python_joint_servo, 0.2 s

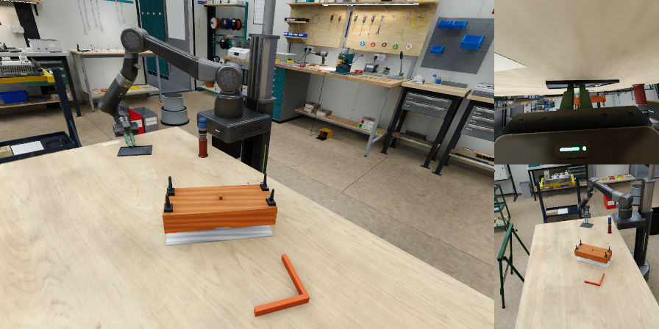R joints 45 80 61 43 84 31, 459 -255 18, 13 83 -54, -99 15 -1, 10. Torso joints 533. Base. Camera 852 920 552, -63 -61 -48, -72 69 7
arm.servo_j([0.787, 1.394, 1.060, 0.748, 1.468, 0.538])
arm.gripper.move(0.010)
torso.move(0.533)
base.move(0.000, 0.000, 0.000)

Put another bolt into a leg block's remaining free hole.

arm.servo_j([0.787, 1.395, 1.059, 0.748, 1.468, 0.539])
arm.gripper.move(0.000)
